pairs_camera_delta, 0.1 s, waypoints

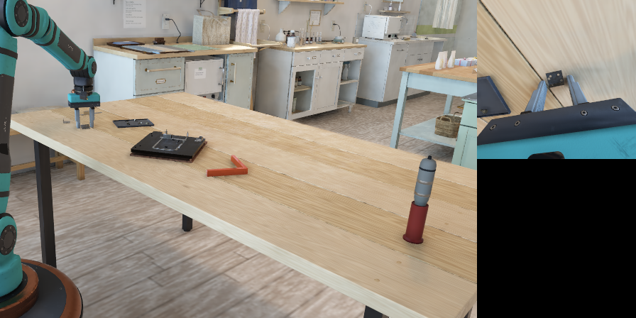R -596 -134 1890, -7 94 32, -87 10 -48, 40. Base. Camera 1297, 7 -94 -32

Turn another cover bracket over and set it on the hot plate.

position x=+0 y=-2 z=-1 rotation rx=-0.2 ry=+0.1 rz=-0.2 grip=-40
